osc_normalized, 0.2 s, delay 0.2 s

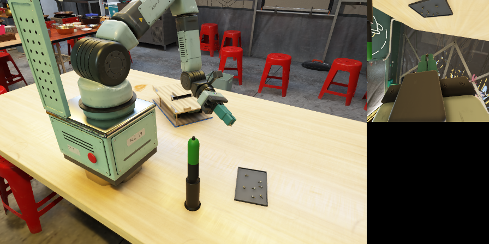R 231 -321 171, -39 -86 -33, 89 -26 -37, 6. Camera -430 -567 579, 72 46 -51, 54 -84 -1

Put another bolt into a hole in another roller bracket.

[0.149, 0.218, 0.005, 0.172, 0.061, 0.009, 1.00]
